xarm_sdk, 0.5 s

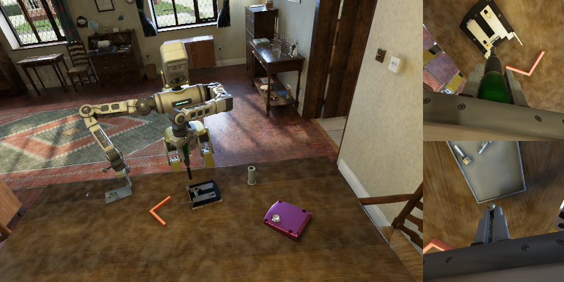R 273 -412 56, 11 11 -99, -99 2 -10, 5. L 462 -72 298, 0 1 -100, 57 -82 0, 35. Base. Camera 1386 -146 987, -80 18 -57, 29 95 -11
right.set_servo_cartesian([272.6, -411.9, 56.3, -174.0, 6.5, -90.3])
right.set_gripper_position(38)
left.set_servo_cartesian([462.3, -71.7, 297.6, -179.8, -0.4, 34.8])
left.set_gripper_position(267)
base.move(0.0, 0.0, 0.0)

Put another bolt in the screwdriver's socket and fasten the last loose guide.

right.set_servo_cartesian([296.4, -370.4, 62.8, -165.0, 10.7, -69.7])
right.set_gripper_position(0)
left.set_servo_cartesian([457.3, -79.3, 305.6, -179.9, -0.3, 34.8])
left.set_gripper_position(3)
base.move(0.1, 0.0, 0.0)
